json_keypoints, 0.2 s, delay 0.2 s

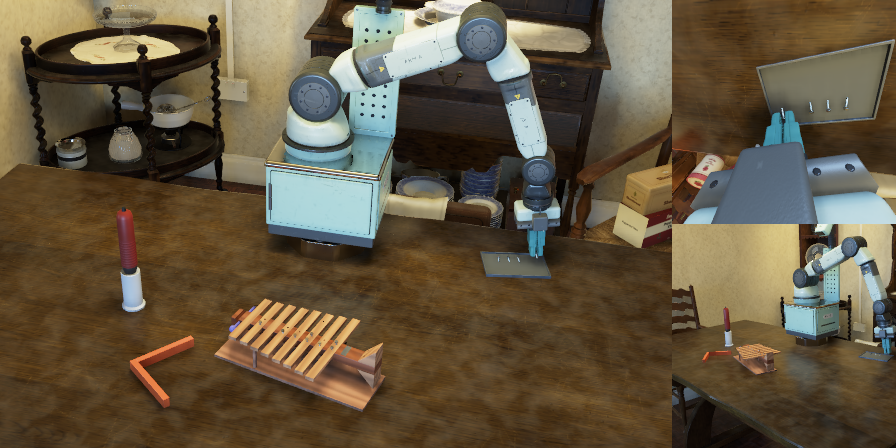R -35 486 34, -5 13 -99, 19 -97 -14, 6. Camera 1684 339 1072, -84 -16 -51, -21 98 4
{"arm": {"points": [-29.3, 470.9, 152.4, -37.6, 499.1, 35.4, -32.6, 473.8, 31.8]}}

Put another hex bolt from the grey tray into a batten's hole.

{"arm": {"points": [48.9, 425.7, 192.5, 12.1, 444.1, 79.3, 14.9, 424.4, 76.9]}}
